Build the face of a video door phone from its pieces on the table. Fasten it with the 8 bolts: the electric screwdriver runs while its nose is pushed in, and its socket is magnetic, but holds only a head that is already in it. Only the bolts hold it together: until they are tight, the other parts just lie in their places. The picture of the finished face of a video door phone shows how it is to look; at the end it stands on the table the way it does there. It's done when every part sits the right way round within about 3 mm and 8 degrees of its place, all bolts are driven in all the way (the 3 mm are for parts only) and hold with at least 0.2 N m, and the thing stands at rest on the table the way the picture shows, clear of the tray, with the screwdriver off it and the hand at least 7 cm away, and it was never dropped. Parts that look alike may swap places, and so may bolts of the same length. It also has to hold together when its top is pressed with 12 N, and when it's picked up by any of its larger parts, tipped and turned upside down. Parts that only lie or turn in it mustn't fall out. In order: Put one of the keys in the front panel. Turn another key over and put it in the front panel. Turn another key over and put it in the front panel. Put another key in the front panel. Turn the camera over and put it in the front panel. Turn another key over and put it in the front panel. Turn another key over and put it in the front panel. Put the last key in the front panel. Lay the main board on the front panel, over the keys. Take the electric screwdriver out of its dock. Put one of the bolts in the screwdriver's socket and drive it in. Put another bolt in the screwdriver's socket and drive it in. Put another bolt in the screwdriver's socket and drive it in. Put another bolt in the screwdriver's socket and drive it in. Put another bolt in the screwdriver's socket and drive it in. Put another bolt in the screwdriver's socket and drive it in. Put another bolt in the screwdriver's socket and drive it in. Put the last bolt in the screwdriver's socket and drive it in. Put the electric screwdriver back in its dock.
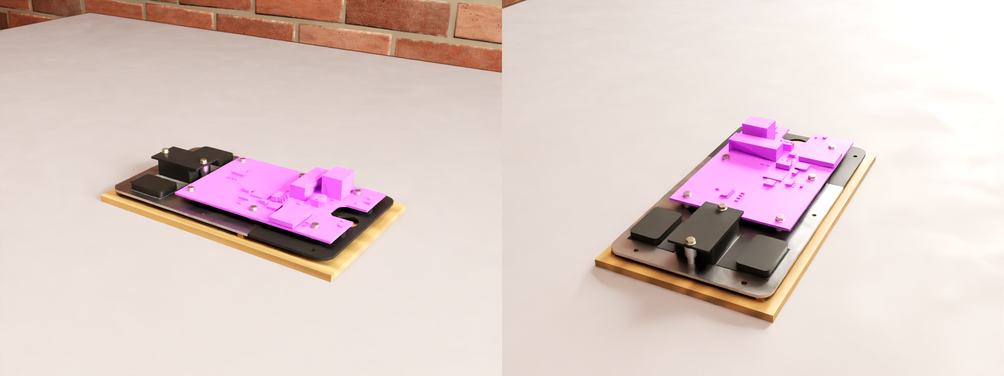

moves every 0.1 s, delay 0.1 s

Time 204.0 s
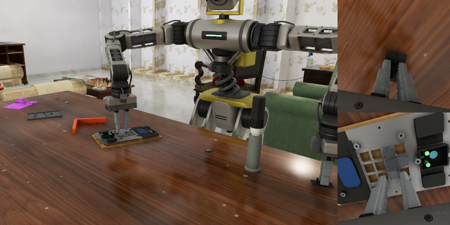C516 R458601539502600500412502452021e442525608 L607604443499600499469499405011e646516497

R516461496493494484500 L491468516502513505500
R522459494489492478500 L487469523503518508500
R526458493486491474503 L483471529504522510500
R529456493482491473500 L480472531503524511500
R530454493480492473504 L479472531502525511500
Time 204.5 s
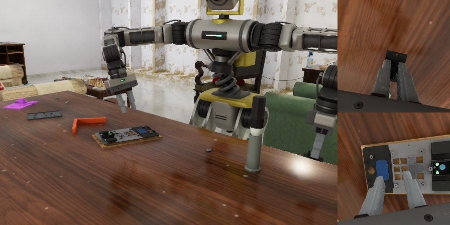C516 R468580536538591484424521439030e440524618 L601587455486599506442497419011e655518505

R528454493477493473500 L480473531502525512500
R527454493475495475504 L480473530501525513500
R525453493473497476500 L480474529500524513500
R524452493472499478503e503513521 L480475528499524514500
R524453493472502479500 L479476527499524515500
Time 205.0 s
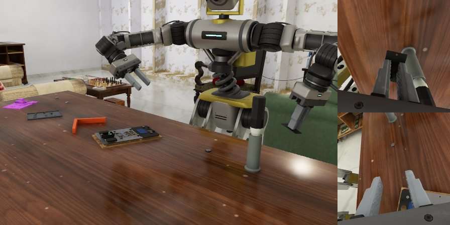C516 R482555533574551457441520422041e441530630 L590573471469594517414481452011e660520511

R523455494472505481503 L478477527498524515500
R519461496475506484500 L477478526497523515500
R515468496480506487500 L476478525496522516500
R511478497486504491500 L475479523496522517500
R507487498492503495500 L475480522495522517500
